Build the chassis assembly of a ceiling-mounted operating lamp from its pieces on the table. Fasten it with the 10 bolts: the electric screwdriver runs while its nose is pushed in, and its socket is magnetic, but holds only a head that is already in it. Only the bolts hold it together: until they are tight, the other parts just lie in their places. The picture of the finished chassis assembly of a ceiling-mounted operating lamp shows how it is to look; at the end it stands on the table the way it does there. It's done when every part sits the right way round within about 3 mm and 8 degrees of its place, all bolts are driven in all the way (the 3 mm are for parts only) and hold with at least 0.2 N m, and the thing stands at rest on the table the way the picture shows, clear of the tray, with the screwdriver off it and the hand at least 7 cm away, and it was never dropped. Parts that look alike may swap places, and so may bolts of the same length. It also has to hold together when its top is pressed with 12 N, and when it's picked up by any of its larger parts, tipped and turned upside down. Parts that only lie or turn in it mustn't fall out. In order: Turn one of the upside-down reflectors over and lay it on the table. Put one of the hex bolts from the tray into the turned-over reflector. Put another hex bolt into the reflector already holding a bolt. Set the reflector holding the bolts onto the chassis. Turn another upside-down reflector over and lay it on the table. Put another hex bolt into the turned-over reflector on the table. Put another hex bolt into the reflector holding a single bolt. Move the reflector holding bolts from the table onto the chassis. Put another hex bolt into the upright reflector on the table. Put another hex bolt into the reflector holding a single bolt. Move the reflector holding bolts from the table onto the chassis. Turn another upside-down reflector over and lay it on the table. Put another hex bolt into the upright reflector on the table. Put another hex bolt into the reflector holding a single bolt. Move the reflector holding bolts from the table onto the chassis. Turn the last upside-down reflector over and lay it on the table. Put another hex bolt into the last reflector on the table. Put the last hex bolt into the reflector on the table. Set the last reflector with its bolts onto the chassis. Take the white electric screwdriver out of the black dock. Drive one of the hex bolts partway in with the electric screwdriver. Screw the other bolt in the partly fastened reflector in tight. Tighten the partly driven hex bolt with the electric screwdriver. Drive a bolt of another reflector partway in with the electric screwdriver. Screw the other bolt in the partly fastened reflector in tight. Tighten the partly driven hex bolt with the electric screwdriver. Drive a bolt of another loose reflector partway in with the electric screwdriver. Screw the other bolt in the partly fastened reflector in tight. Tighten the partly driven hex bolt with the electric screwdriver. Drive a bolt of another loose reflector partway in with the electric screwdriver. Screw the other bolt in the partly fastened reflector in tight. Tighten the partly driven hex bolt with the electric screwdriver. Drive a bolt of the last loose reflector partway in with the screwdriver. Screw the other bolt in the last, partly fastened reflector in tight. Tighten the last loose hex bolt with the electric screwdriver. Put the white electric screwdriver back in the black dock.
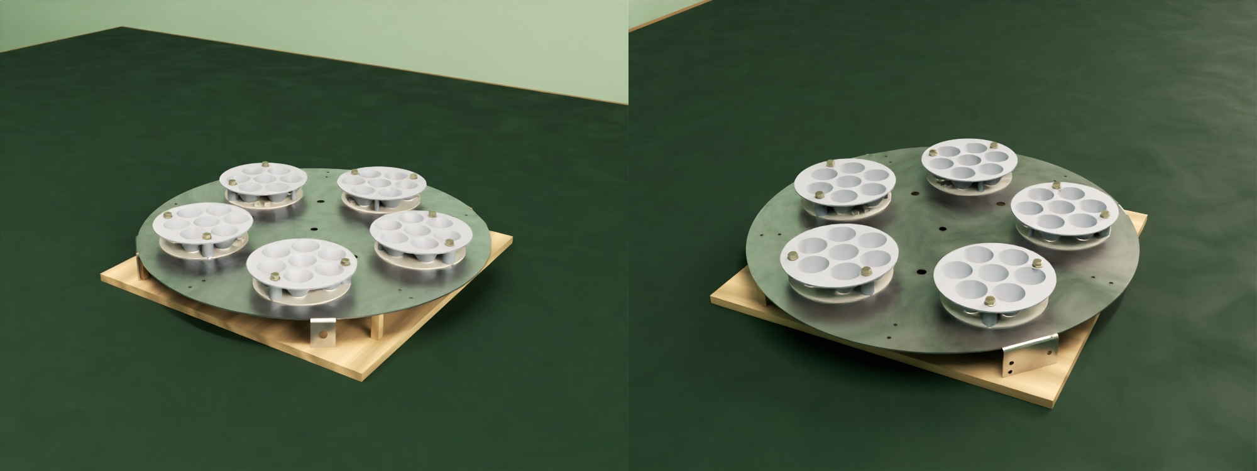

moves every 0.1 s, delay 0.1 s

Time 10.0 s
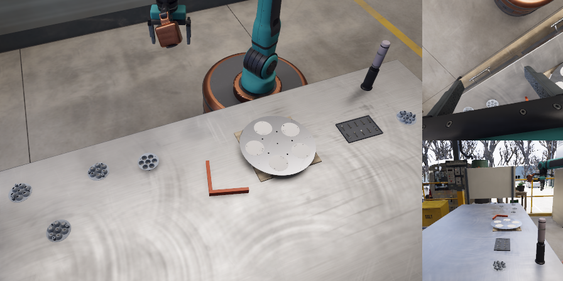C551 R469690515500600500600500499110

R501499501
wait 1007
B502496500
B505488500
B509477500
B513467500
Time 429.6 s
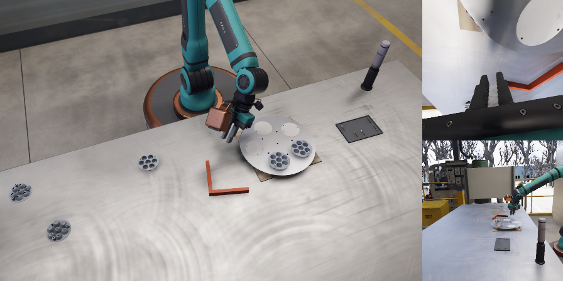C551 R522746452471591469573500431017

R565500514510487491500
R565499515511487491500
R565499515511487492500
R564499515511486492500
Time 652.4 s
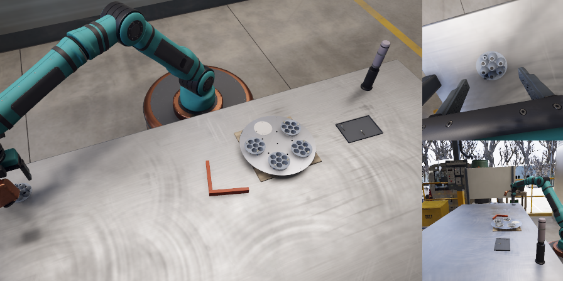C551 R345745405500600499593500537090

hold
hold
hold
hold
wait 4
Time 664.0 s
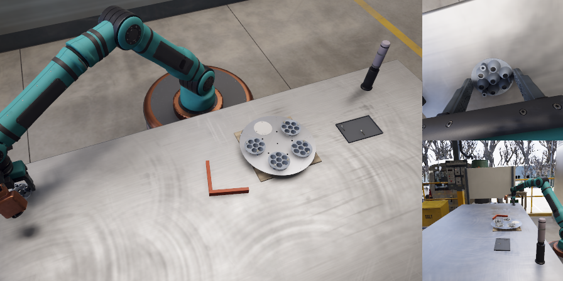C551 R345759405500600500593500536074

R500506501
hold
hold
hold
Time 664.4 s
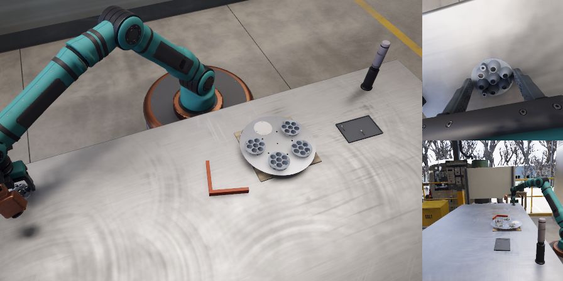C551 R345759405500600500593500536074

hold
hold
hold
hold
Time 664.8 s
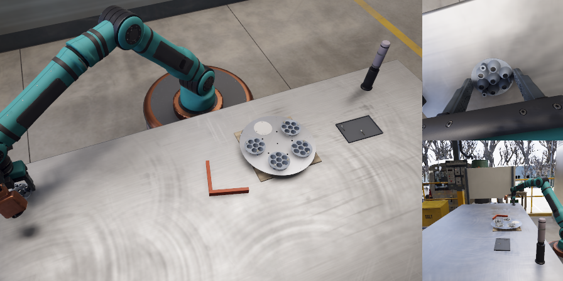C551 R345759405500600500593500536074

hold
hold
hold
hold
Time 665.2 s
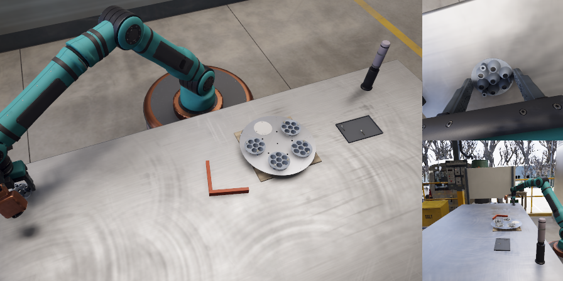C551 R345759405500600500593500537074

R501499501
R501488501
R507477501500502500500
R515466501500504500500
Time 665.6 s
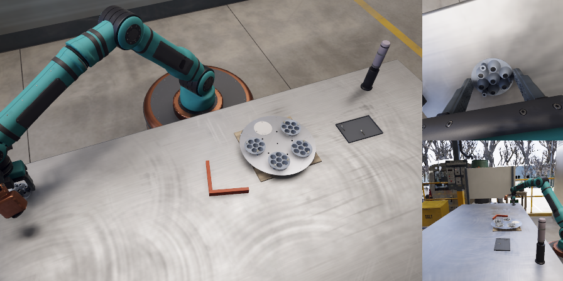C551 R346756405500600500593500536074

R529470501500508500500
R542480501500513500500
R553491501500516500500
R558494500499517500500
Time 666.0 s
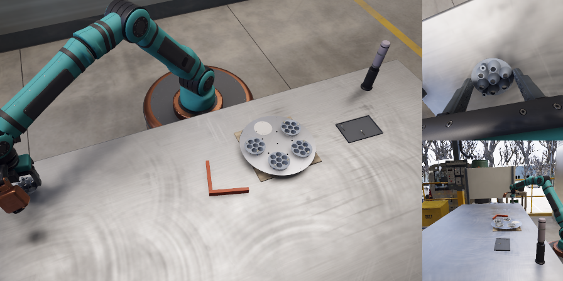C551 R359749405500600500597500523074

R559497501499517500500
R558497501499517500500
R558498501500518500500
R558498501500518500500
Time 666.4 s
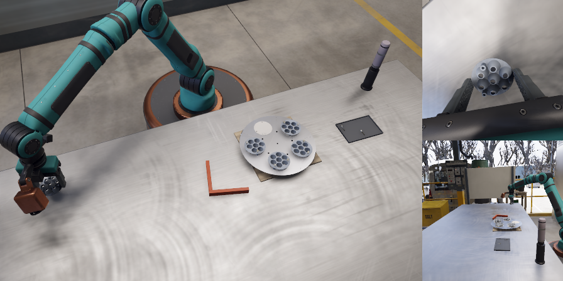C551 R379748405500600499600500501074

R559497500500517499500
R559497500500517499500
R558497500500517500500
R558497500500518500500
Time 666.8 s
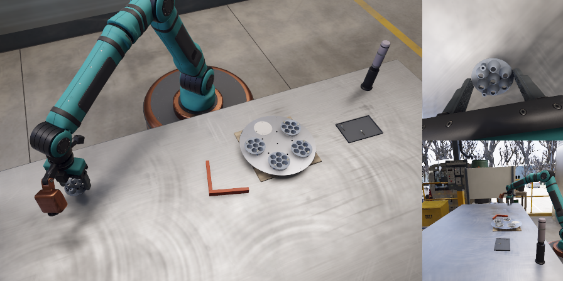C551 R400748405500600499598500479074

R558497500500518500500
R558496500500517500500
R558497500500517500500
R558497500500517500500
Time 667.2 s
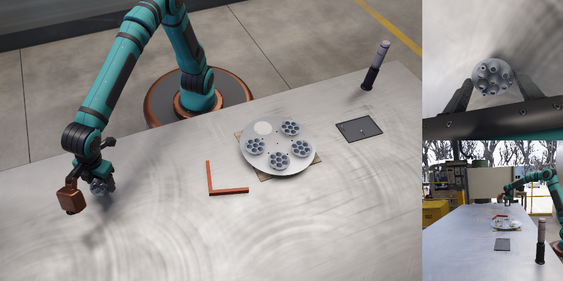C551 R421747405500600500591500458074

R557497501499518499500
R557497501499517499500
R557497501500517500500
R557498500500517500500
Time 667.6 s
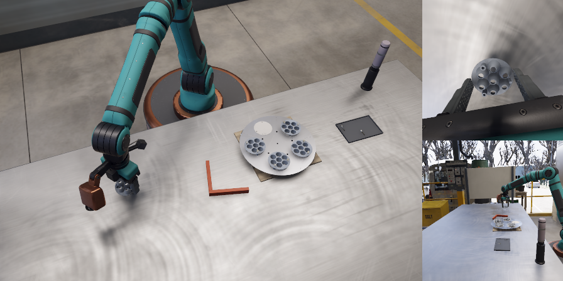C551 R441747405500600499580499440074

R558499500500518500500
R558498501500518499500
R558497501500517499500
R558497501500517500500
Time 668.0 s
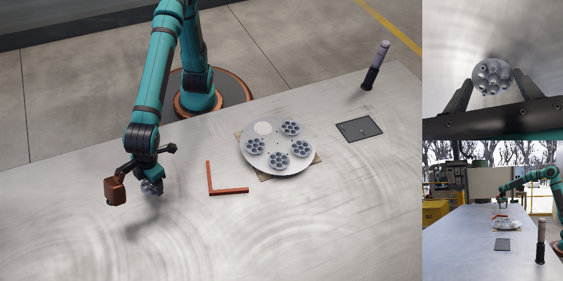C551 R459747405500600499566499425074

R557498500500517500500
R557498500500517500500
R557498500500517499500
R557498499500518499500
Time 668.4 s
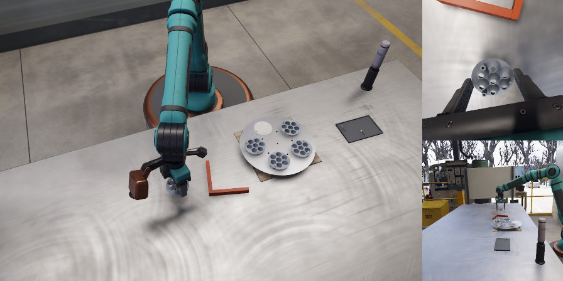C551 R482746405499600499546499411074

R557497499500518499500
R557497499500517500500
R556497500500517500500
R555498501500516500500
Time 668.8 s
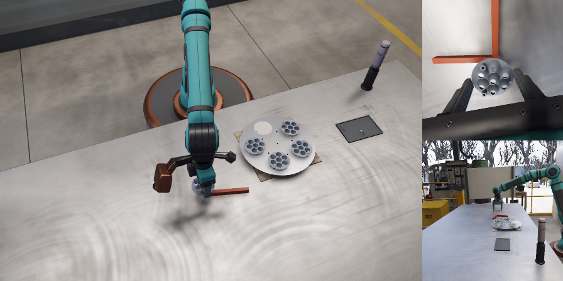C551 R502746405499600499526499403074

R546501501500514499500
R536506501500511499500
R522510501
R511511501500503499500
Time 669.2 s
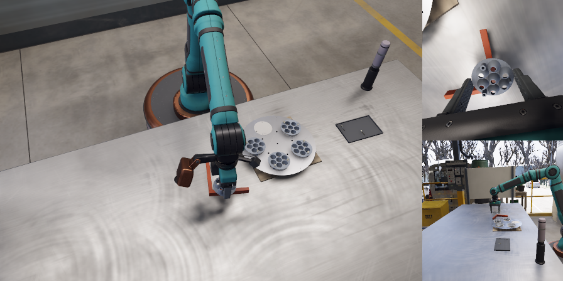C551 R517748405500600499511499401074

R503507501
hold
R500499501500500500500
R500499501
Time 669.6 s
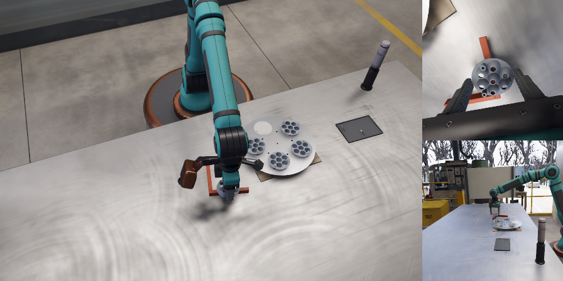C551 R518750405500600499510499401074

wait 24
R499498501500500500508
R500499501
R500502501
R500506501
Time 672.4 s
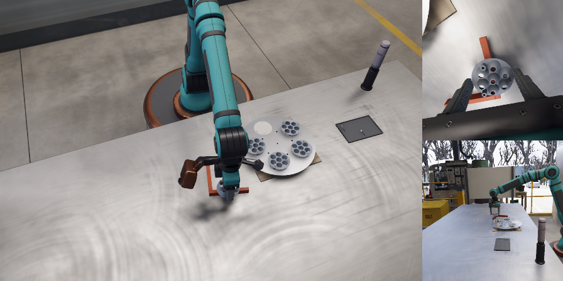C551 R518750405500600499510499401074

R500509502
R500509502
R500506502
R500504501500500498500
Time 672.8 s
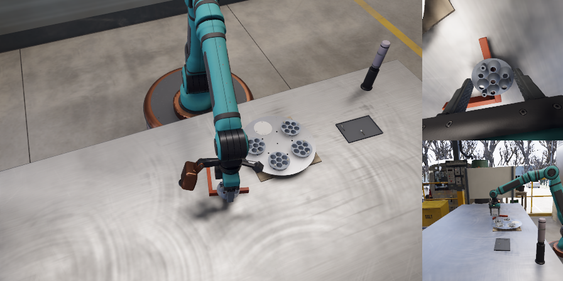C551 R518753406500600499510499401074

R500503501500500495500
R500503501501500490500
R500503501501500485500
R500502501502500482500
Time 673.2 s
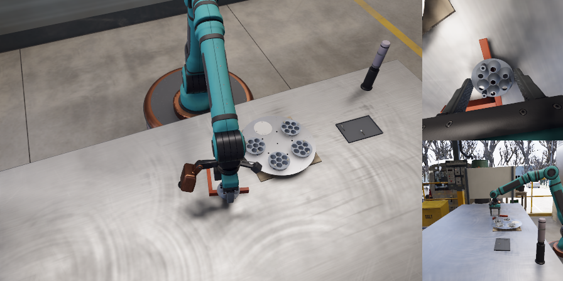C551 R518754406508600500510499401075

R500501501502500481500
R500501500502500481500
R500500500502500481500
R499500500501500481500
